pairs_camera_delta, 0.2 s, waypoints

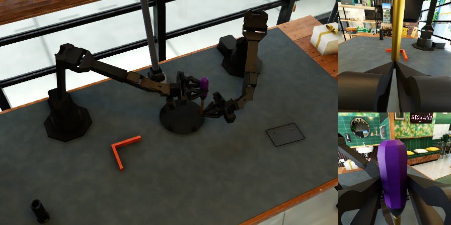R 137 -92 1416, 99 3 14, 7 75 -65, 30. L 144 8 1537, -93 36 -11, -35 -71 61, 2. Camera 1310, 0 -65 -76

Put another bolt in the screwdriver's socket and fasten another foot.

R: position x=+0 y=+1 z=+2 rotation rx=-0.3 ry=+0.3 rz=+0.5 grip=-10 | L: position x=+0 y=+0 z=+0 rotation rx=-0.1 ry=+0.0 rz=+0.0 grip=+6
